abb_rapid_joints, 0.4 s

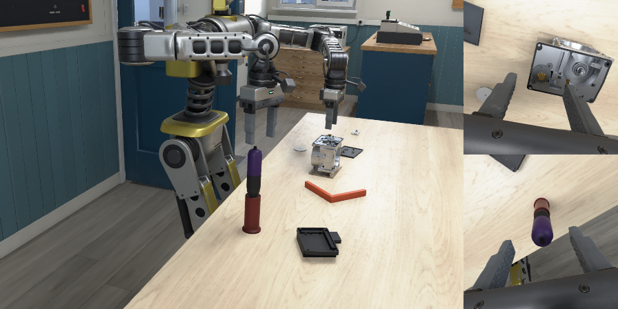R joints 65 97 -61 115 94 -92 -140, 317 -444 1014, 0 0 -100, -35 -94 0, 70. L joints 83 34 -95 107 -98 84 68, 406 108 918, 0 1 -100, -9 -100 -1, 60. Torso joints 441. Base. Camera 616 -1488 1338, -31 89 -33, 94 34 3
T_ROB_R: MoveAbsJ [65.1,96.5,-61.5,114.9,94.5,-92.2,-140.2], vmax, fine, tool0;
T_ROB_R: g_MoveTo 69.5;
T_ROB_L: MoveAbsJ [83.3,34.1,-94.9,106.7,-97.9,84.1,68.1], vmax, fine, tool0;
T_ROB_L: g_MoveTo 59.8;
Set_torso [440.9];
Set_base [0.0,0.0,0.0];

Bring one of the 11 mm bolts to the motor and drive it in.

T_ROB_R: MoveAbsJ [65.1,96.6,-61.5,114.9,94.4,-92.1,-140.2], vmax, fine, tool0;
T_ROB_L: MoveAbsJ [83.7,34.2,-94.6,106.8,-97.4,84.5,68.0], vmax, fine, tool0;
Set_base [-0.1,0.1,0.0];
